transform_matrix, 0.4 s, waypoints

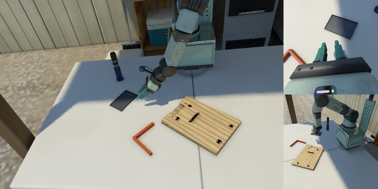R 336 -278 853, 2 -69 -72, -100 -4 0, 28. Camera 1205 -51 1654, -72 -19 -67, -10 98 -16
matrix: 0.029 -0.999 0.025 0.336 -0.719 -0.038 -0.694 -0.278 0.694 0.002 -0.720 0.853; gripper: 0.028

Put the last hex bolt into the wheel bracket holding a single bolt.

matrix: -0.089 -0.995 -0.032 0.276 -0.933 0.095 -0.346 -0.333 0.347 -0.001 -0.938 0.842
